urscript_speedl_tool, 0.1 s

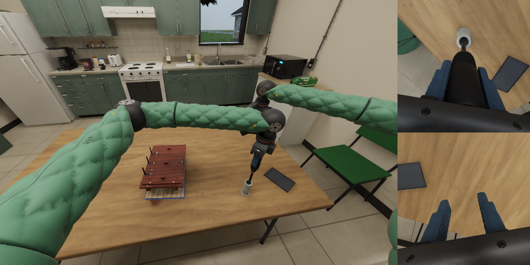R 330 448 673, 0 100 0, -70 0 72, 40. L 255 471 419, -1 100 0, 66 0 75, 36. Base. Camera 1490, 0 60 80, 100 0 0

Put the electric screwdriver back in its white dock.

speedl(in_tool([0.000, 0.000, 0.000, 0.00, 0.00, 0.00]), a=5) # right
rq_move(163) # right
speedl(in_tool([0.003, -0.002, 0.005, 0.00, 0.00, 0.00]), a=5) # left
rq_move(195) # left
set_base([0.000, 0.000, 0.00])
